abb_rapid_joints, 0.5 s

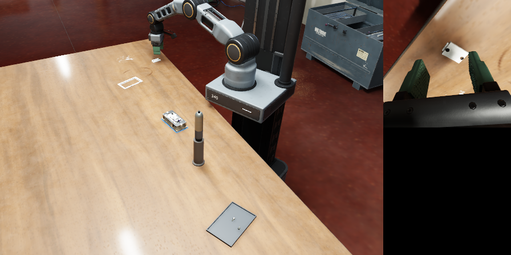R joints 98 64 54 0 62 -38, -28 -600 66, -1 1 -100, 87 50 0, 61. Torso joints 474. Base. Camera 1279 721 934, -61 -50 -61, -63 77 0
MoveAbsJ [98.2,64.1,54.3,-0.3,61.9,-37.8], vmax, fine, tool0;
g_MoveTo 61.4;
Set_torso [474.1];
Set_base [0.0,0.0,0.0];

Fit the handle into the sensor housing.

MoveAbsJ [96.8,65.0,53.4,-0.3,61.8,2.8], vmax, fine, tool0;
